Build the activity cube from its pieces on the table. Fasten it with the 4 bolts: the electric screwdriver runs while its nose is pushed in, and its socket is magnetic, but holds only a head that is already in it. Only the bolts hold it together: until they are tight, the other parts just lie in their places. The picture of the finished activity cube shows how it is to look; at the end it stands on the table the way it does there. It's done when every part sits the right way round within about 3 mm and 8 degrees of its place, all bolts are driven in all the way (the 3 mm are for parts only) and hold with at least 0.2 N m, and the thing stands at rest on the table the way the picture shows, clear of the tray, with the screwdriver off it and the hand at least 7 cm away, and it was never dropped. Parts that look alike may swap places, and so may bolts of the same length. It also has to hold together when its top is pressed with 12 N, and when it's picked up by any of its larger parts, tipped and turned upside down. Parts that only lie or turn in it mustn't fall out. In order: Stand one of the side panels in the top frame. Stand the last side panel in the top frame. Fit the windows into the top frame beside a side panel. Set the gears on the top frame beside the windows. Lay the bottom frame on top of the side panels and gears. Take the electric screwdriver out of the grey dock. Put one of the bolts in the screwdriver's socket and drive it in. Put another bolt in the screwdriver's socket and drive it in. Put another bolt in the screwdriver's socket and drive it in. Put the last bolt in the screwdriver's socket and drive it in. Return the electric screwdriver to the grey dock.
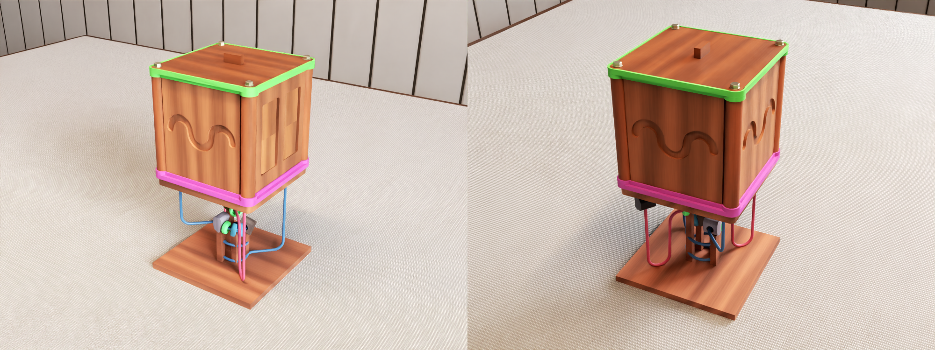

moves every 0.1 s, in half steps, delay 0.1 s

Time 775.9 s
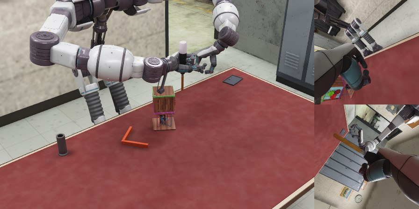C531 R546684658600504509491500600000t548576628i530549583m508548582e385656636 L561751762488596473588498453000t524455633i527428636m509445593e583662864

R517486476500484503500m500508490 L560538580519524486500e497500507
R517488476500486503500 L562540579521524485500
R517484476500486500500t498505497i500506489 L562538576521524485500
R514496475501484502500 L557544580519522486500
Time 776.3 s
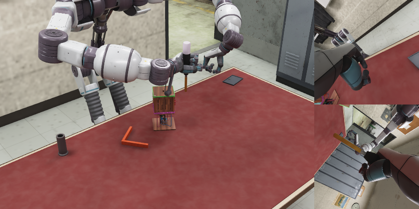C531 R549681653598503520480501598000t548576628i530549583m508548582e394654636 L575759779494599486579496439000t524455633i527428636m509445593e582662867

R517494476500484503500t497506496 L556544578519522486500
R518492477500486503500t497507495 L558544577519524486500
R516496478500486503500t497508495 L556548575521524485500
R515500477498486501500t497508495i501506489 L556550575521524485500e502506496
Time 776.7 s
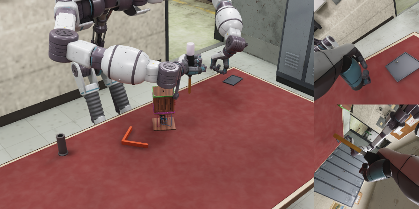C531 R552680648595504532468500595000t547577628i529549583m508548582e405654638 L588768795502600499567498426000t524455633i527428636m509445593e581664869

R515502479498486501500t497508495 L552550566517522486500
R513508483500490503500t497509494 L543546553513516488500
R509508491 L531540539509510491500
R505510496498498501500t497510493e515500504 L516530523
